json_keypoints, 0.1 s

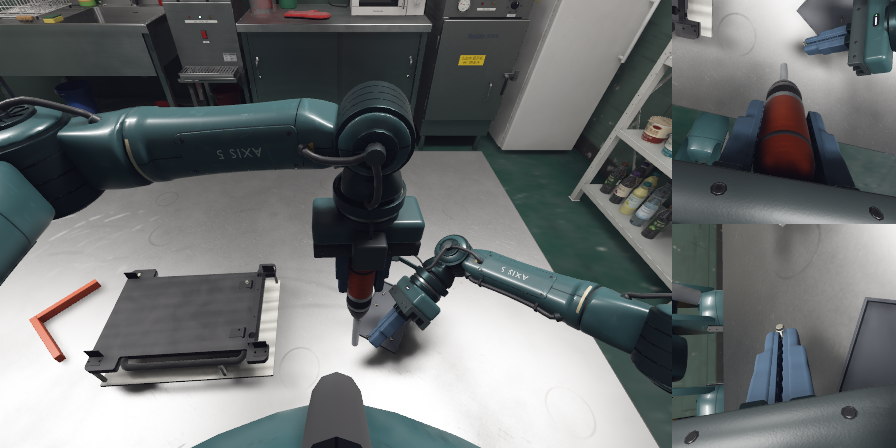R 392 -73 825, -47 69 -55, 80 7 -59, 2. L 357 -31 1048, 0 0 -100, 3 -100 0, 34. Base. Head 0 44. Camera 112 0 1385, 72 0 -69, 0 -100 0
{"right": {"points": [448.4, -155.3, 892.0, 383.0, -73.8, 832.0, 400.6, -72.3, 818.9]}, "left": {"points": [356.8, -31.3, 1168.4, 357.8, -58.1, 1048.3, 356.0, -4.0, 1048.4]}, "base": [0.0, 0.0, 0.000], "head": [0.001, 0.767]}

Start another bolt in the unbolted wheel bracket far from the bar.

{"right": {"points": [424.9, -156.0, 877.5, 366.8, -59.9, 833.5, 388.7, -53.7, 825.1]}, "left": {"points": [357.0, -31.4, 1169.5, 357.7, -52.9, 1049.4, 356.3, -8.8, 1049.6]}, "base": [0.0, 0.2, 0.000]}
